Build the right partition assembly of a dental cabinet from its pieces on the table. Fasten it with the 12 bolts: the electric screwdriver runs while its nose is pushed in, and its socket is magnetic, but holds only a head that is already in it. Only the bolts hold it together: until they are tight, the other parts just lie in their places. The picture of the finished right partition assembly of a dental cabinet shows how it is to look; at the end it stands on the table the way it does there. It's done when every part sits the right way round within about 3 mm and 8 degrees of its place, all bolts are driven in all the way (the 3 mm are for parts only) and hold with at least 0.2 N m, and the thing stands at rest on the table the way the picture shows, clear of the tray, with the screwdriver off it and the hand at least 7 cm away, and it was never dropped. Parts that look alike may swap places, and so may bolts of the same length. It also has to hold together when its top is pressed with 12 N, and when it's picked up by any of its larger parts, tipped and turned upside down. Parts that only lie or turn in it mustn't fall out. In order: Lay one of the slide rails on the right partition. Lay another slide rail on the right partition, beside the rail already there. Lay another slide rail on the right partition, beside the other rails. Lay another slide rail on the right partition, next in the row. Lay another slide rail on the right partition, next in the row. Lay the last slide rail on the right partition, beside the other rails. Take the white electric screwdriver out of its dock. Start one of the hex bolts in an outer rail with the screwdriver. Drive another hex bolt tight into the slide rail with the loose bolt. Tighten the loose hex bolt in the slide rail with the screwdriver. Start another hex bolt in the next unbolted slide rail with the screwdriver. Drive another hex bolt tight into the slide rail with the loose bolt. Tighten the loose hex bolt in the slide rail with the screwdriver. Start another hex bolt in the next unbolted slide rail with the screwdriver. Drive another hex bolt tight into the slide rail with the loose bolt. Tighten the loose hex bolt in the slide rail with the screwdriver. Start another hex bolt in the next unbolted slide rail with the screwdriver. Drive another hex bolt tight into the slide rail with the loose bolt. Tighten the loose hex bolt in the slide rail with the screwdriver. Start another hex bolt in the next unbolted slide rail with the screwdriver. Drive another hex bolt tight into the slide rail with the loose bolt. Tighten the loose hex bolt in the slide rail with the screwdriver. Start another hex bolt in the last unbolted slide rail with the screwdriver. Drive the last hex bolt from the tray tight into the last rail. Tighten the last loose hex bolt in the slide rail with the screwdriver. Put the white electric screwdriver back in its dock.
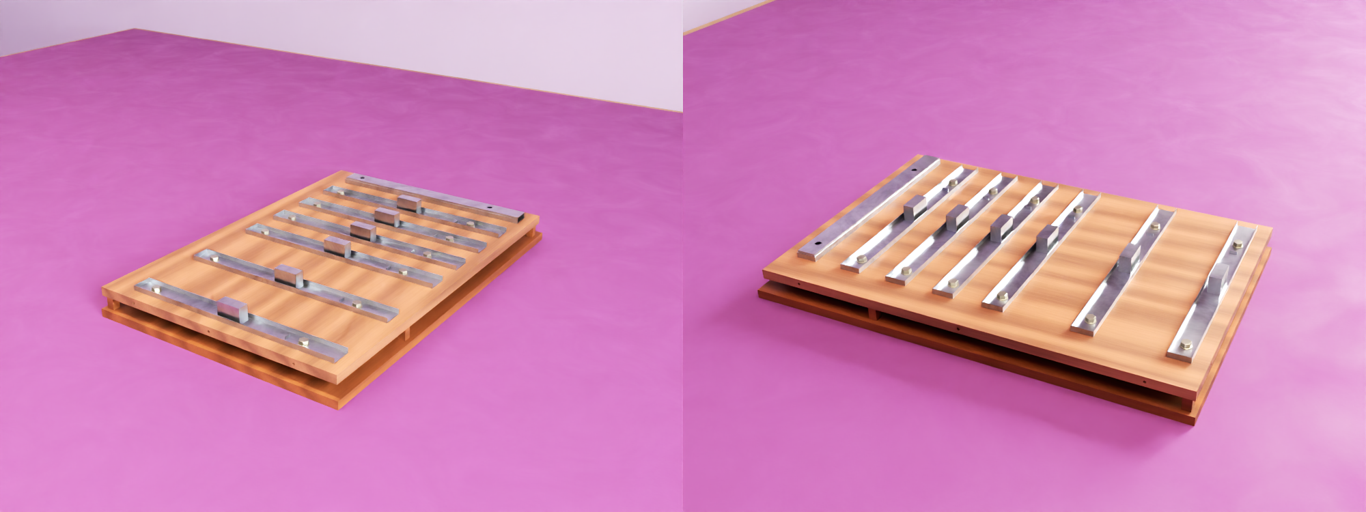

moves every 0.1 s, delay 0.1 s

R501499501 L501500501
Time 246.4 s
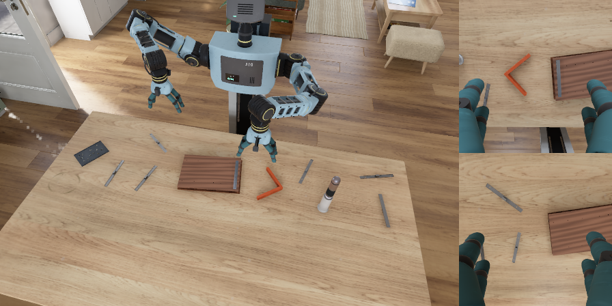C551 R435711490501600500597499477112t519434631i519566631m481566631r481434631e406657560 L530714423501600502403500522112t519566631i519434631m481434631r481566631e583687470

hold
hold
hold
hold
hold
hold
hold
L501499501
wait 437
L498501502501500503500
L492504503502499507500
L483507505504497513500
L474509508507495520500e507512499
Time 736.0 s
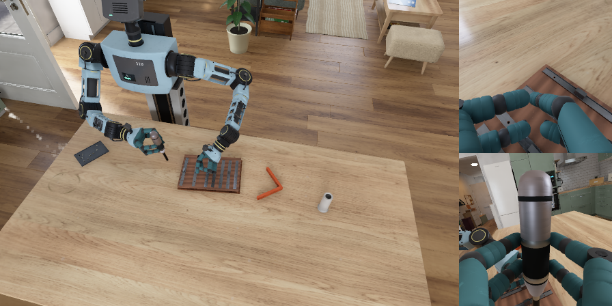C551 R430728448593500463464518409025t518479631i519521630m481521630r481479630e328750523 L467773445436559450438500579000t501499632i519487605m481487606r481513606e516723548

R542529502487489503500
R534527503488490503500
R524523504491492502500e526495495
R514515504494495502500
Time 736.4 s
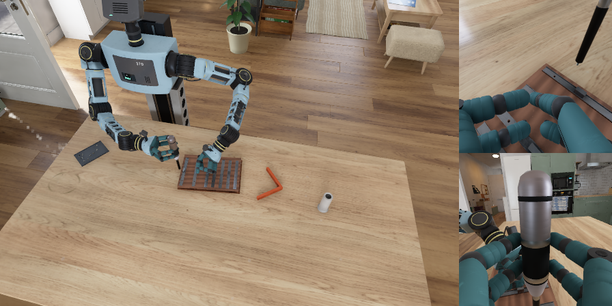C551 R444737448597499475475504403025t518479631i519521630m481521630r481479630e342749521 L467773445437560451438500579000t501499632i519487605m481487606r481513606e516722548

hold
hold
hold
hold
hold
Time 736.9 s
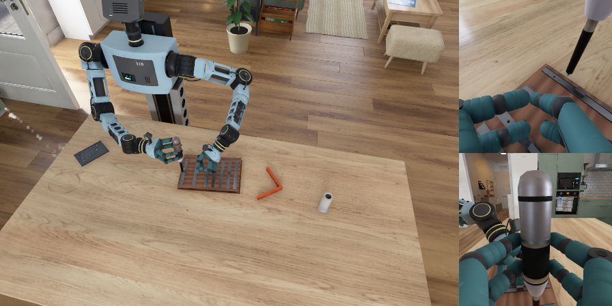C551 R447740448598499478478500402025t518479631i519521630m481521630r481479630e345748520 L467773445437560451439500579000t501499632i519487605m481487606r481513606e516723548

hold
B497503500
B490511500
B481522500
B473532500
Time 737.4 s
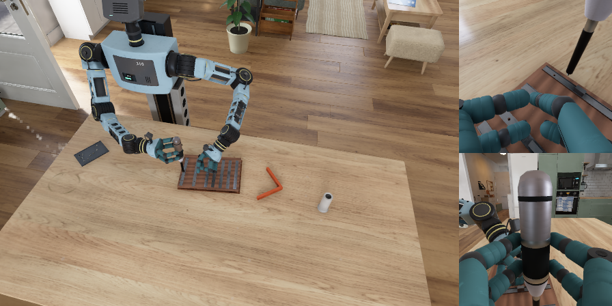C551 R448740449598499478478500402025t518479631i519521630m481521630r481479630e348748521 L469773446437560451439500579000t501499632i519487605m481487606r481513606e518723549

B467539500
B463544500
B462545500
B464543499
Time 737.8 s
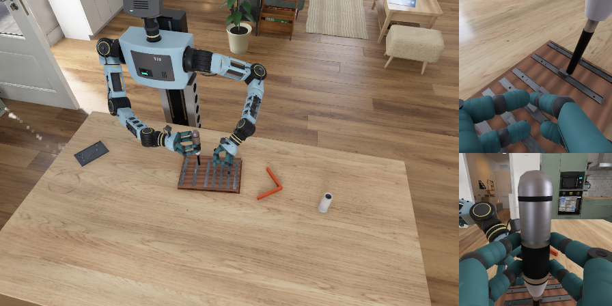C551 R468740460598500478478500402025t518479631i519521630m481521630r481479630e367748531 L489773456437559451438500579000t501499632i519487605m481487606r481513606e537723559

B467538499
B473532500
B481522500
B490511500
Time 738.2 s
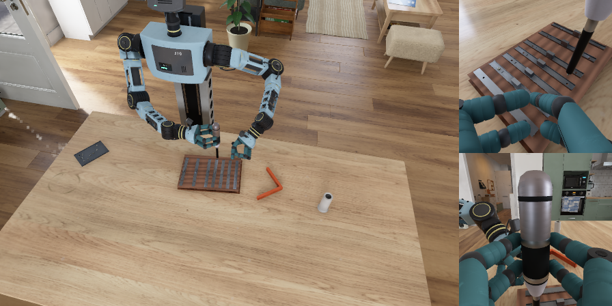C551 R488740470598500478478500402025t518479631i519521630m481521630r481479630e387748541 L509773466436559451439500579000t501499632i519487605m481487606r481513606e557722568

hold
hold
hold
hold
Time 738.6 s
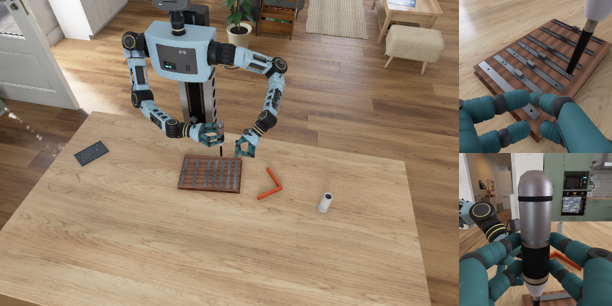C551 R491740471598499478478500402025t518479631i519521630m481521630r481479630e390748543 L511773468437560451439500579000t501499632i519487605m481487606r481513606e561722570

hold
hold
hold
hold
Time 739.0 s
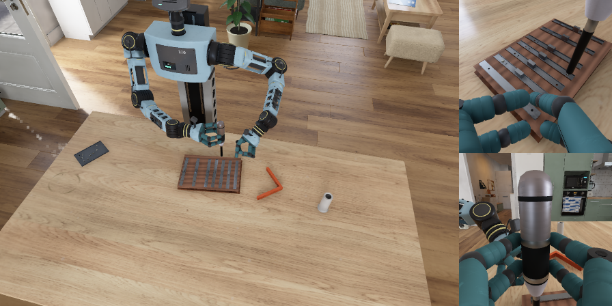C551 R491740471598500478478500402025t518479631i519521630m481521630r481479630e390748543 L512773468437559451439500579000t501499632i519487605m481487606r481513606e560723571

hold
hold
hold
hold
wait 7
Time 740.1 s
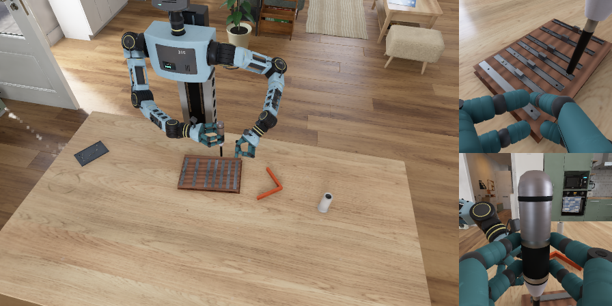C551 R491740471598500478478500402025t518479631i519521630m481521630r481479630e390748543 L512773468437560451439500579000t501499632i519487605m481487606r481513606e560723570

hold
hold
hold
hold
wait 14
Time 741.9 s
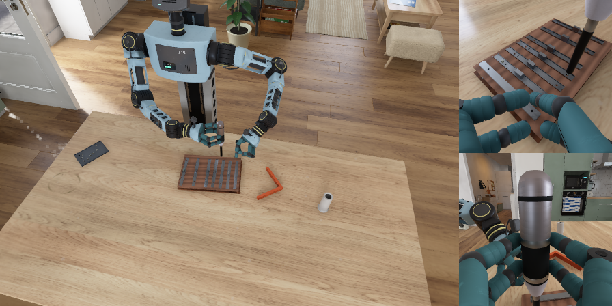C551 R491740471598500478478500402025t518479631i519521630m481521630r481479630e390748543 L512773468437560451439500579000t501499632i519487605m481487606r481513606e560723570

hold
hold
hold
hold
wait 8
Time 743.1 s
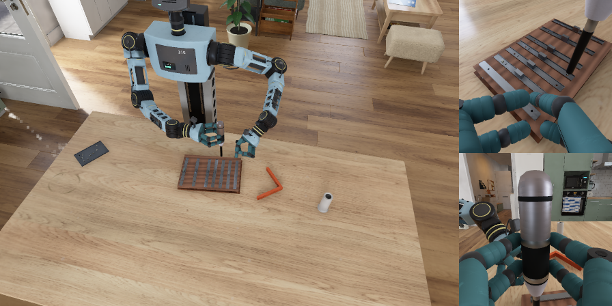C551 R491740471598500478478500402025t518479631i519521630m481521630r481479630e390748543 L512773468437560451439500579000t501499632i519487605m481487606r481513606e560723570

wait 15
R502502498 L500500501
R506507494 L500502500
R507510494 L501504499
R505511496 L502506498
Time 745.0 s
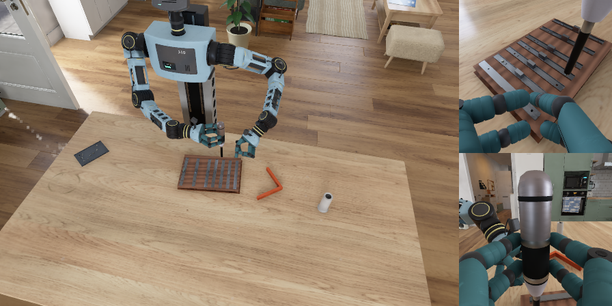C551 R492741470598499478478500402025t518479631i519521630m481521630r481479630e392747543 L512773468437560451439500579000t501499632i519487605m481487606r481513606e560723570

R502509499e503497497 L502507498
R499507500 L502508498
R499504501 L502508498
R499503501 L502507498
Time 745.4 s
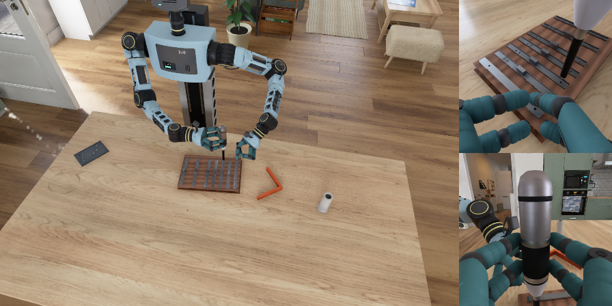C551 R493745469598499478478500402025t518479631i519521630m481521630r481479630e394746542 L513776467436559451439500579000t501499632i519487605m481487606r481513606e560724569

R499502501 L502506498
R499502502 L502505499
R499501502 L501503499
L500501500
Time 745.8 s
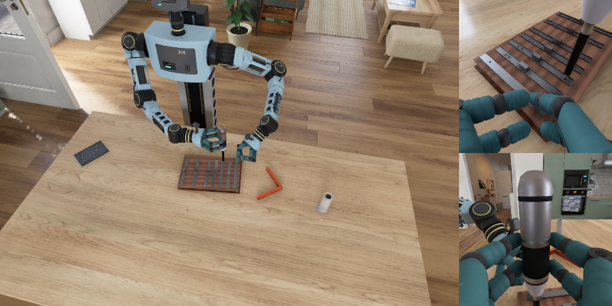C551 R493746469598499478478500402025t518479631i519521630m481521630r481479630e394747542 L514779466436559451439500579000t501499632i519487605m481487606r481513606e560725568

hold
hold
hold
hold
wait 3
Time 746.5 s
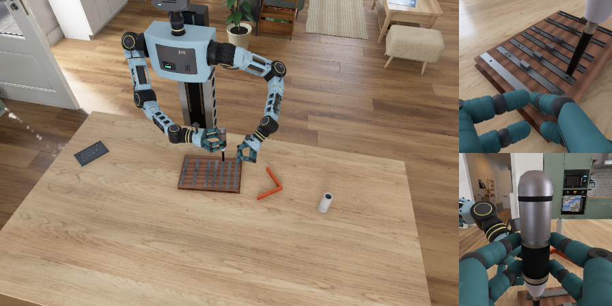C551 R493747469598499478478500402025t518479631i519521630m481521630r481479630e394747542 L514779465437560451439500579000t501499632i519487605m481487606r481513606e560725567

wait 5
R499499501
R499501501
R499502501
R499502501
R499501501e499498497
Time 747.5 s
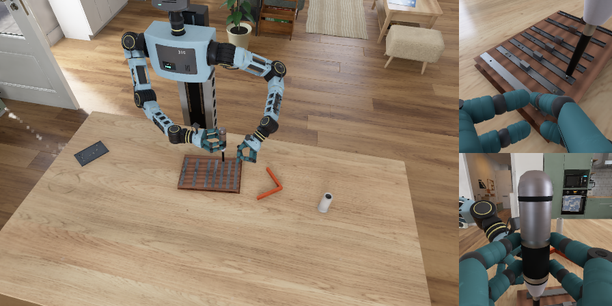C551 R493747469598499478478500402025t518479631i519521630m481521630r481479630e394747543 L514779465437560451439500579000t501499632i519487605m481487606r481513606e560725568

R499501501
Re496497496
R499501502
hold
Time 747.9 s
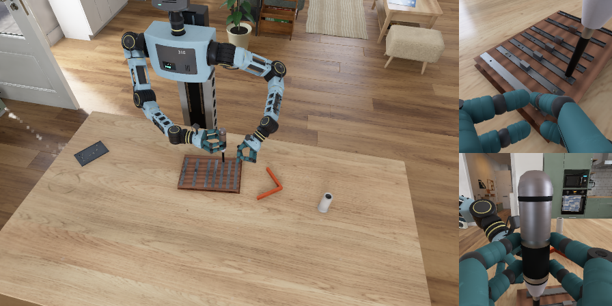C551 R493748469598499478478500402025t518479631i519521630m481521630r481479630e393746542 L514779465437560451439500579000t501499632i519487605m481487606r481513606e560725568

R499501501
hold
hold
hold
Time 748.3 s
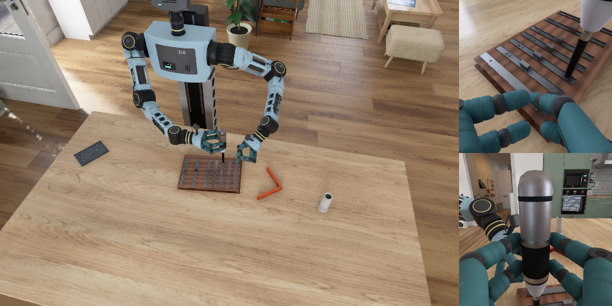C551 R493749469598499478478500402025t518479631i519521630m481521630r481479630e393746542 L514779465437560451439500579000t501499632i519487605m481487606r481513606e560725568

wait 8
R499498502
R499498503
hold
hold
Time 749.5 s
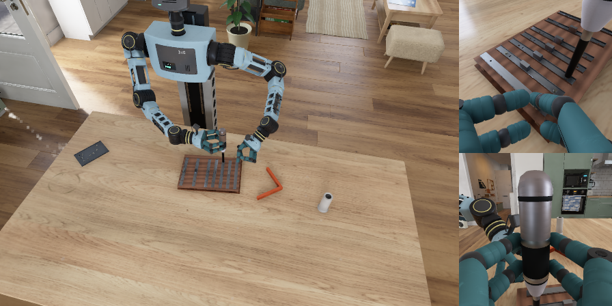C551 R493749469598499478478500402025t518479631i519521630m481521630r481479630e393746542 L514779465437560451439500579000t501499632i519487605m481487606r481513606e560725568

R499499502
R499500501
R499500501
R499500501
hold
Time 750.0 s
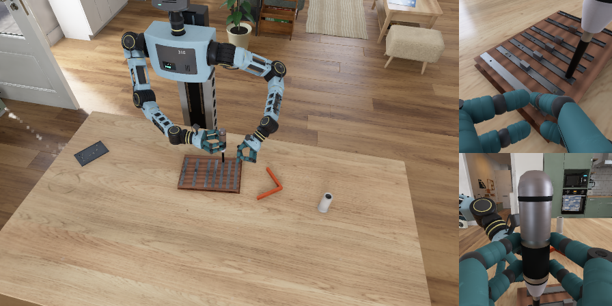C551 R493749469598499478478500402025t518479631i519521630m481521630r481479630e393746542 L514779465437560451439500579000t501499632i519487605m481487606r481513606e560725568

R499500502
hold
hold
hold
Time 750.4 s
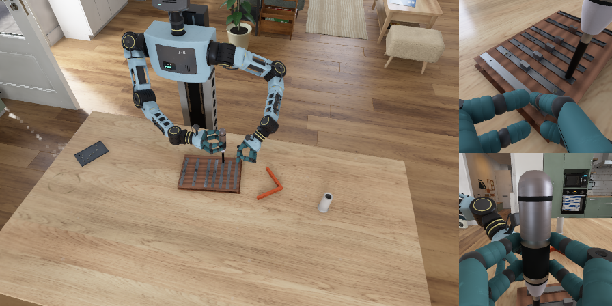C551 R493749469598499478478500402025t518479631i519521630m481521630r481479630e393746542 L514779465437560451439500579000t501499632i519487605m481487606r481513606e560725568

hold
hold
hold
hold
hold
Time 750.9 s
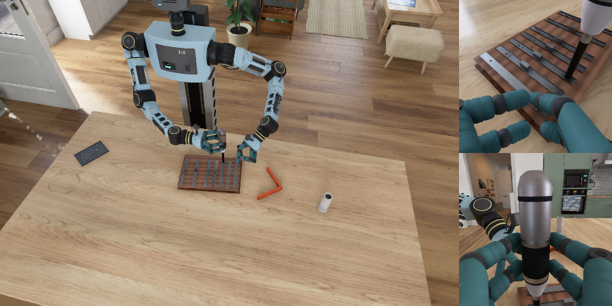C551 R493749469598499478478500402025t518479631i519521630m481521630r481479630e393747542 L514779465437560451439500579000t501499632i519487605m481487606r481513606e560725568

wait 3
R499500501
R499501501
R499502501
hold
R499503501
R500503501
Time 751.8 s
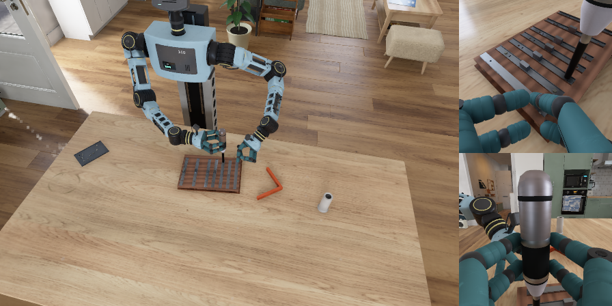C551 R493750469598499478478500402025t518479631i519521630m481521630r481479630e394746542 L514779465437560451439500579000t501499632i519487605m481487606r481513606e560725567

R500503501
hold
R499502501
hold
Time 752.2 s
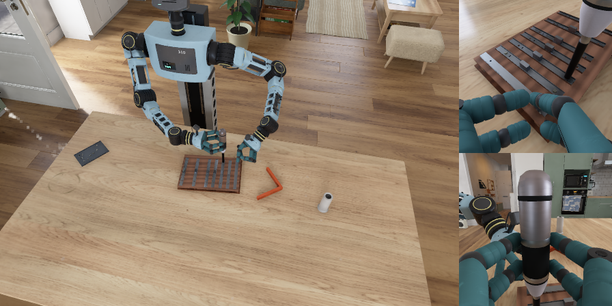C551 R493750469598499478478500402025t518479631i519521630m481521630r481479630e394746542 L514779465437560451439500579000t501499632i519487605m481487606r481513606e560725567

hold
hold
hold
hold
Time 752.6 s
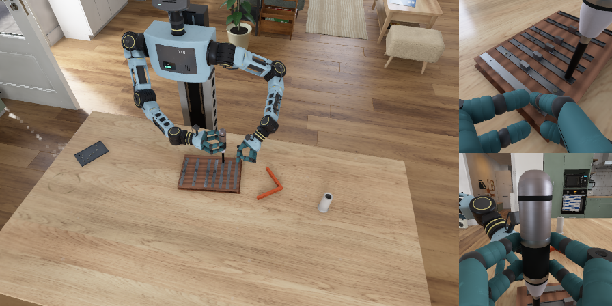C551 R493750469598499478478500402025t518479631i519521630m481521630r481479630e394746542 L514779465437560451439500579000t501499632i519487605m481487606r481513606e560725567

hold
hold
hold
hold
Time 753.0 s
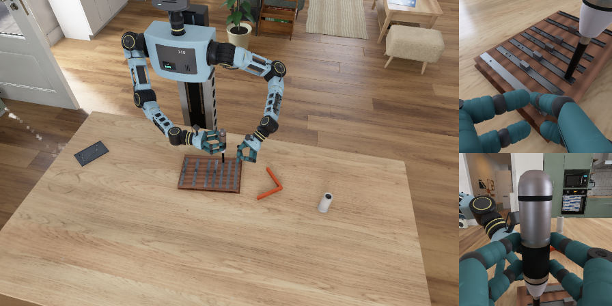C551 R493750469598499478478500402025t518479631i519521630m481521630r481479630e394746542 L514779465437560451439500579000t501499632i519487605m481487606r481513606e560725567

hold
hold
Ri500469485
R499500501
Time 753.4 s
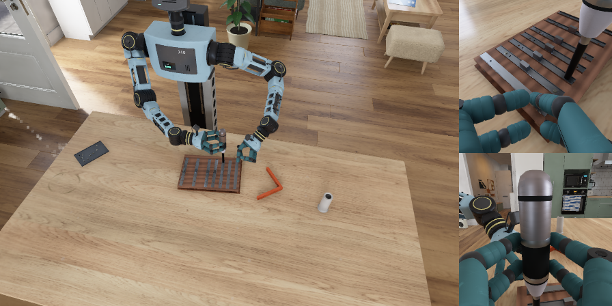C551 R493750469598499478478500402025t518479631i519521630m481521630r481479630e394746542 L514779465437560451439500579000t501499632i519487605m481487606r481513606e560725567

R499498501
R499497501
hold
hold
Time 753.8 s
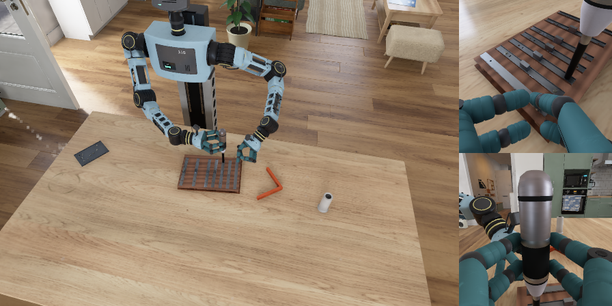C551 R493750469598499478478500402025t518479631i519521630m481521630r481479630e394746542 L514779465437560451439500579000t501499632i519487605m481487606r481513606e560725567

hold
hold
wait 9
R499499502
R500499506496500501500e497500500
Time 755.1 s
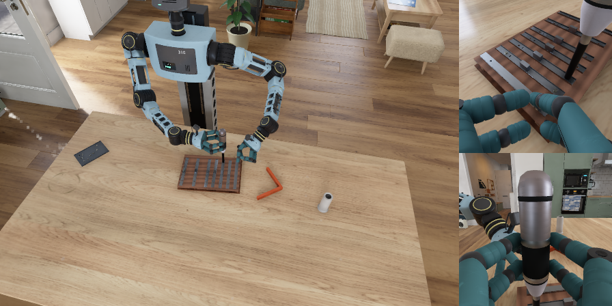C551 R493750469598499478478500402025t518479631i519521630m481521630r481479630e393746542 L514779465437560451439500579000t501499632i519487605m481487606r481513606e560725568

R501500511492500501500
R502500516488500502500
R503501519486500503500
R504502521484500504500
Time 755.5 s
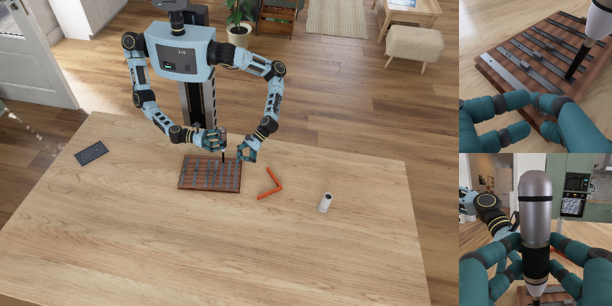C551 R494750472598499478478491403025t518479631i519521630m481521630r481479630e392748543 L514779465437560451439500579000t501499632i519487605m481487606r481513606e560725567

R504503522483500504500
R503504522483500503500
R503505521483499503500
R503504519485499503500
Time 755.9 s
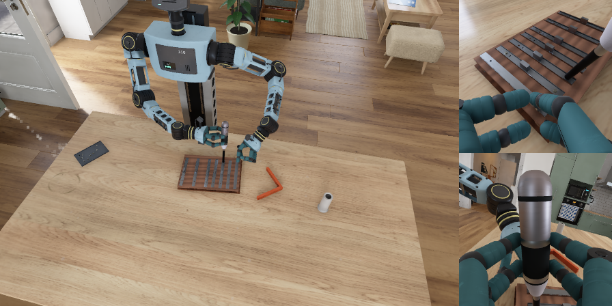C551 R495751479597499478478471407025t518479631i519521630m481521630r481479630e390751547 L514779465437560451439500579000t501499632i519487605m481487606r481513606e560725567

R503502516487500503500
R502497512
R501491509
R500486508
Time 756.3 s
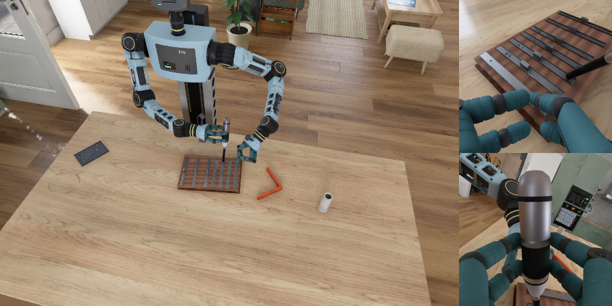C551 R496752484598499478480458411025t518479631i519521630m481521630r481479630e390753551 L514779465437560451439500579000t501499632i519487605m481487606r481513606e560725567

R500482508499499500500e491496493
R500485506
hold
hold
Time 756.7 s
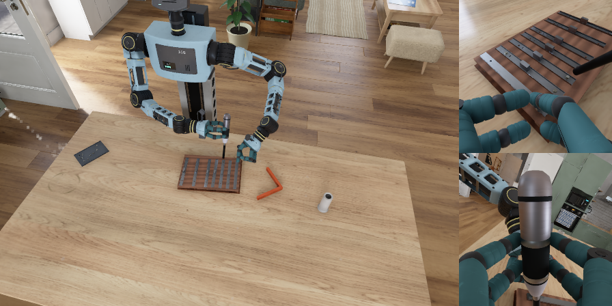C551 R497747486598499478480458412025t518479631i519521630m481521630r481479630e387753549 L514779465437560451439500579000t501499632i519487605m481487606r481513606e560725567

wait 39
Ri499469485
Ri499469485
Ri499469485m499468484
Ri499469485m499468484
Ri499469485m499468484
Ri499469485m499468484
Ri499469485m499468484
Ri499469485m499468484
Ri499469485m499468484
Ri499469485m499468484
Ri499469485m499468484
Ri499469485m499468484
Ri499469485m499468484
Ri499469485m499468484
Ri499469485m499468484
Ri499469485m499468484
Ri499469485m499468484
Ri499469485m499468484
Ri499469485m499468484
Ri499469485m499468484
Ri499469485m499468484r499531484
Ri499469485m499468484r499531484
Ri499469485m499468484
Ri499469485m499468484
Ri499469485m499468484
Ri499469485m499468484
Ri499469485m499468484
Ri499469485m499468484
Ri499469485m499468484
Ri499469485m499468484r499531484
Ri499469485m499468484r499531484
Ri499469485m499468484r499531484
Ri499469485m499468484r499531484
Ri499469485m499468484r499531484
Ri499469485m499468484r499531484
Ri499469485m499468484r499531484
Ri499469485m499468484r499531484
Ri499469485m499468484r499531484
Ri499469485m499468484r499531484
Ri499469485m499468484r499531484
Ri499469485m499468484r499531484
Ri499469485m499468484r499531484
Ri499469485m499468484r499531484
Ri499469485m499468484r499531484
Ri499469485m499468484r499531484
Ri499470485m499468484r499531484
Ri499470485m499468484r499531484
Ri499469485m499468484r499531484
Ri499469485m499468483r499531484
Ri499469485m499468483r499531484
Ri499470485m499468484r499531484
Ri499470485m499468484r499531484
Ri499470485m499468484r499531484
Ri499470485m499468484r499531484
Ri499470485m499468484r499531484
Ri499470485m499468484r499531484
Ri499470485m499468484r499531484
Ri499470485m499468484r499531484
Ri499470485m499468484r499531484
Ri499470485m499468484r499531484
R499497501i499470485m499468484r499531484
R498495501501500500500i499470485m499468484r499531484
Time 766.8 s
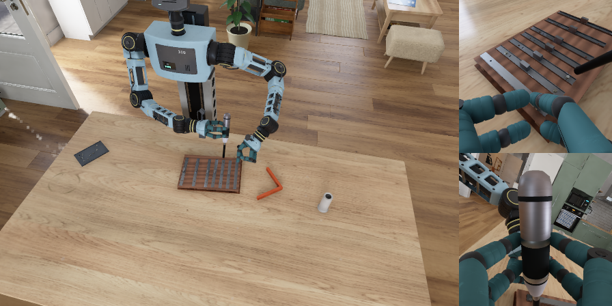C551 R497747486598499479480458412025t518479631i519521630m481521630r481479630e386752549 L514779465437560451439500579000t501499632i519487605m481487606r481513606e560725567

R497493499502501501500i499470485m499468484r499531484
R495492497504501503500i499470485m499468484r499531484
R492493494506502504500i499470485m499468484r499531484
R489494493508502505500i499470485m499468484r499531484
